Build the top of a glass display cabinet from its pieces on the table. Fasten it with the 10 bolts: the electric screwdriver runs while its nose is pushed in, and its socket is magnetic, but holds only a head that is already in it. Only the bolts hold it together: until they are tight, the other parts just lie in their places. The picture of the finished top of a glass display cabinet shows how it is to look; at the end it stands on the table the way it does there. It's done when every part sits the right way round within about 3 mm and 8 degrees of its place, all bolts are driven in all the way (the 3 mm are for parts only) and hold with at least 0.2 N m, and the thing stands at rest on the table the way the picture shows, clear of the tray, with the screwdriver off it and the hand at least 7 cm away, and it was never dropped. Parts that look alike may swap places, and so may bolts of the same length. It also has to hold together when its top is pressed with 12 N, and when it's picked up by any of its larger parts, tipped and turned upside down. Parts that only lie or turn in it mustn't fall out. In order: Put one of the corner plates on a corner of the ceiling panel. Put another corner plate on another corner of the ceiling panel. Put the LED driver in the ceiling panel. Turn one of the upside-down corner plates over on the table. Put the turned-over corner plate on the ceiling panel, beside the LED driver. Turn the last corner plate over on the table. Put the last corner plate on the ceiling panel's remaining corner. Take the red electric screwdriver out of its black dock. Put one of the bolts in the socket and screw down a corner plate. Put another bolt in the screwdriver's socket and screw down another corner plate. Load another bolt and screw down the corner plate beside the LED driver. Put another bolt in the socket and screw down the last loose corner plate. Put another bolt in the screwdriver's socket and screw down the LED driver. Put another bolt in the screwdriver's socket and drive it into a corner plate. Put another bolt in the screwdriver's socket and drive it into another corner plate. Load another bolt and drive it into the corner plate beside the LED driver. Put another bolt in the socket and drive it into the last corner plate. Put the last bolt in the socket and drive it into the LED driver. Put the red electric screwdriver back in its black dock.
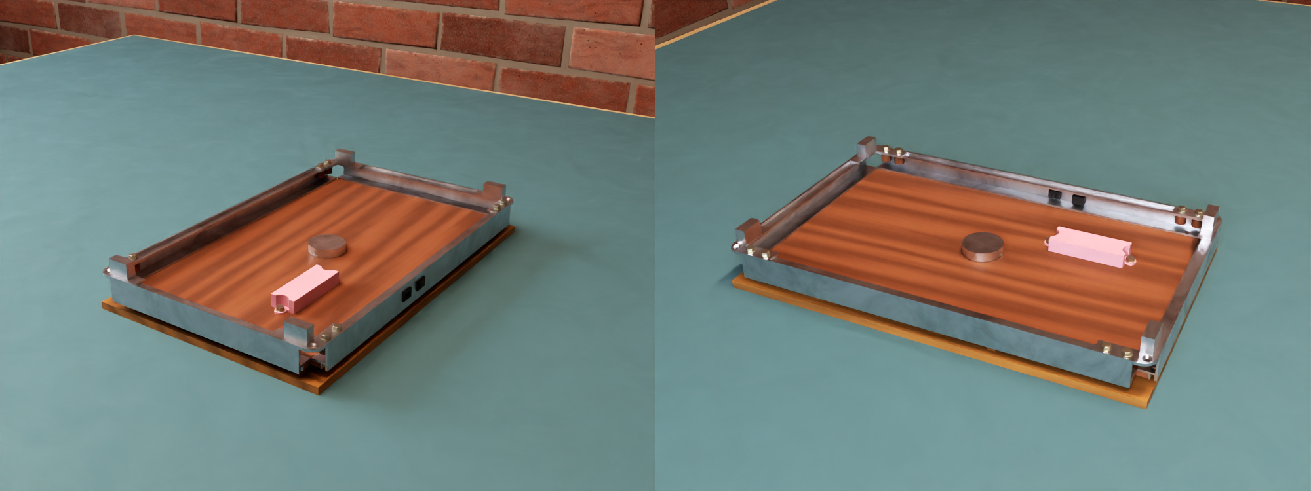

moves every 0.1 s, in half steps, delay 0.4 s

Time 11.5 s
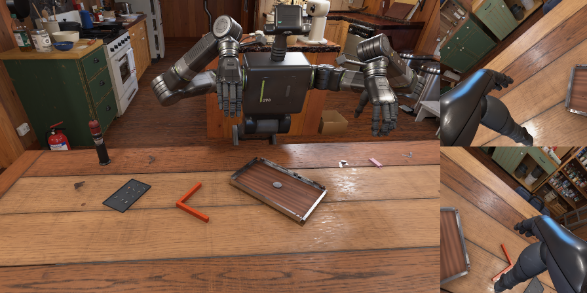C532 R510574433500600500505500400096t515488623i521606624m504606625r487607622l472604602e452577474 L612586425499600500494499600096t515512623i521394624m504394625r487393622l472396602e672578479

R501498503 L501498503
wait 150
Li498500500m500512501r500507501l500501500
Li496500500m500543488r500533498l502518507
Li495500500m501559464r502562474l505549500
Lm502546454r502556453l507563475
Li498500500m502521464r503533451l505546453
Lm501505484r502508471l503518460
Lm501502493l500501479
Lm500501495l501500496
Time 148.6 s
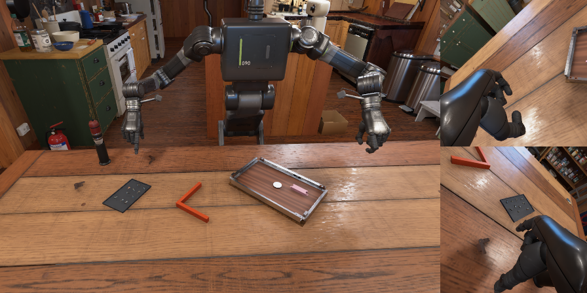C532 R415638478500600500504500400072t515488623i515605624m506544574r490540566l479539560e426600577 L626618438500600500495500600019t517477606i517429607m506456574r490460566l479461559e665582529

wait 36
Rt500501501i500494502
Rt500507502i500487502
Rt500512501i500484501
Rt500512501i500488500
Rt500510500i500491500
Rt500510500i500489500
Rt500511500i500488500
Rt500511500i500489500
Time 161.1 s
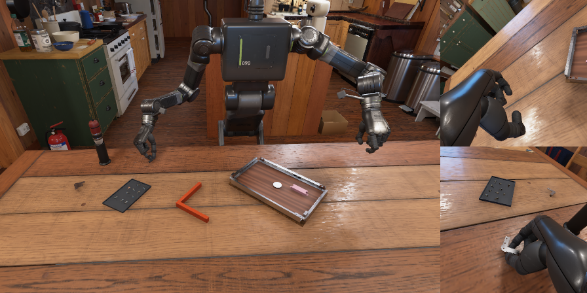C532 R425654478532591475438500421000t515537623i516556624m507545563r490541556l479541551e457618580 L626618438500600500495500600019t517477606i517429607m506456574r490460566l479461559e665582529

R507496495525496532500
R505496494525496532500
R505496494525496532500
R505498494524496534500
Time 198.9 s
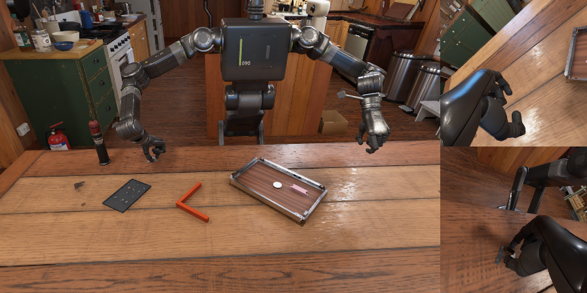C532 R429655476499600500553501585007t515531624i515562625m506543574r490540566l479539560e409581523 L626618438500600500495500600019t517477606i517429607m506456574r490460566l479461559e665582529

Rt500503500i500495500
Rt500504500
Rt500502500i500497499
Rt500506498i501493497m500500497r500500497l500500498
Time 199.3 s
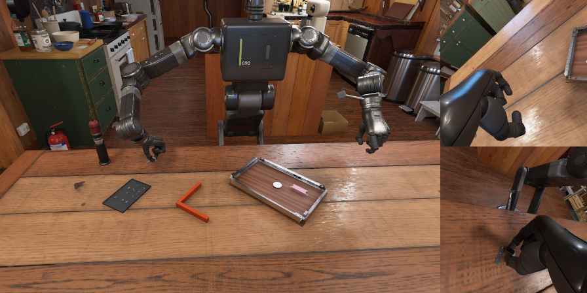C532 R429655476499600500553501585000t515535624i516557626m506543574r490540566l479539560e409581523 L626618438500600500495500600019t517477606i517429607m506456574r490460566l479461559e665582529

hold
Rt501508498i502492498m500500497r500500497l501500497
Rt501508498i501492498m500500497r500500497
R502496501m500500497r500500497l501501498
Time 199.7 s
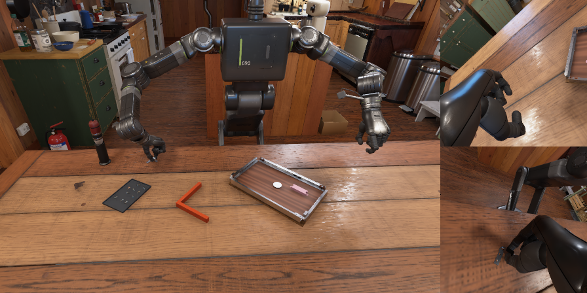C532 R429655476499600500553501585000t515536625i516556626m506543574r490540566l479539560e409581523 L626618438500600500495500600019t517477606i517429607m506456574r490460566l479461559e665582529

R502484501m500500497r500500497l500500498
R500470500m500500497r500500497l500500498
R500456500m500500497l500500498
R502448501m500500497r500501498l500501498
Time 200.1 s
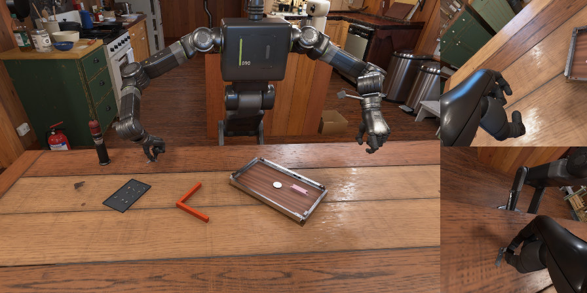C532 R429655476499600500553501585000t515536624i516555626m506544570r490540562l479539557e409581523 L626618438500600500495500600019t517477606i517429607m506456574r490460566l479461559e665582529

R502448501m500501498
R503456499r500501499l500501499
R503472499r500501499l500501499
hold
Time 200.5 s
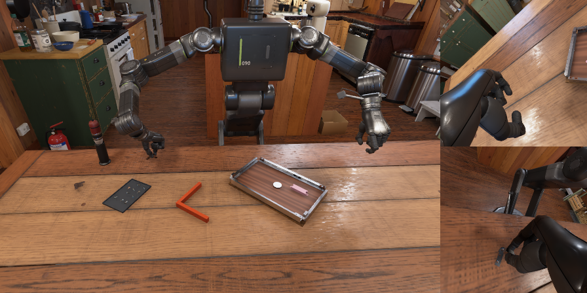C532 R429649476499600499553501585000t515536624i516554626m506544566r490540559l479540554e408579524 L626618438500600500495500600019t517477606i517429607m506456574r490460566l479461559e665582529

Rr500501499
hold
hold
hold
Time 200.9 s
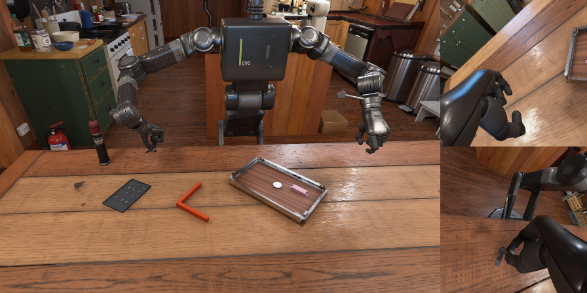C532 R429641476499600499553501585000t515536624i516554626m506545565r490541558l478541553e406575525 L626618438500600500495500600019t517477606i517429607m506456574r490460566l479461559e665582529

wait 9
R508492497500504500500
R521480492502508501500
R545478484503514499500
R574486476501524498500
R596494466501530498500
R603496465503532499500
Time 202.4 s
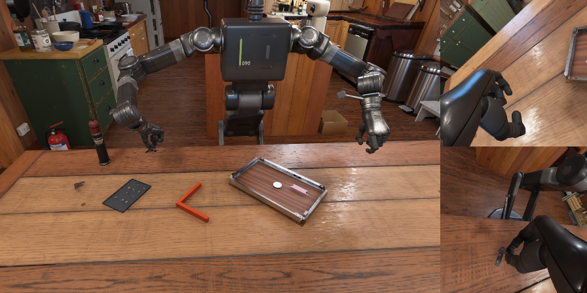C532 R429641476499600500553501585000t515536624i516554626m506545565r490542557l478542552e406575525 L626618438500600500495500600019t517477606i517429607m506456574r490460566l479461559e665582529

R606498464503532499500
R604498463501534498500
R604500463501534498500
R602500463501532498500
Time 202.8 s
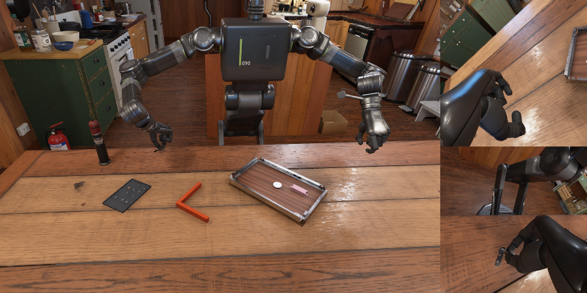C532 R445638471500600501567499574000t515536624i516554626m506545565r490542557l478542552e410581520 L626618438500600500495500600019t517477606i517429607m506456574r490460566l479461559e665582529

R604502463501532498500t502508498
R603498465501532498500
R604496468501534498500
R602494467501532498500
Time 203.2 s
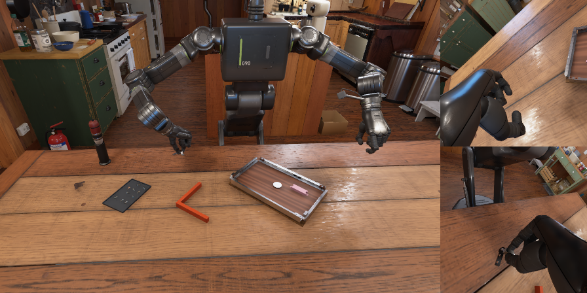C532 R463638464501600502580498559000t515536624i516554626m506545565r490542557l478542552e415587515 L626618438500600500495500600019t517477606i517429607m506456574r490460566l479461559e665582529

R601492464501532498500
R602492463499532497500
R604492463499534497500
R603496465499534497500
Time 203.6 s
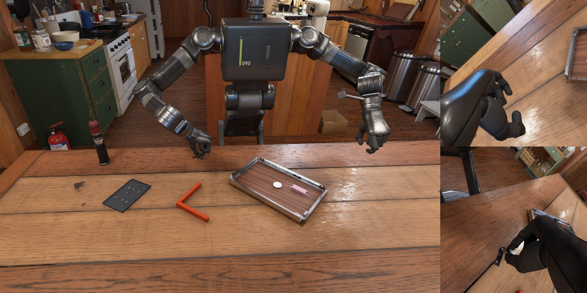C532 R484638457502600503592497540000t515536625i516554626m506545565r490542557l478542552e424595509 L626618438500600500495500600019t517477606i517429607m506456574r490460566l479461559e665582529

R602496463501534498500
R602500463501532498500
R600500463499532497500
R602498467499532497500
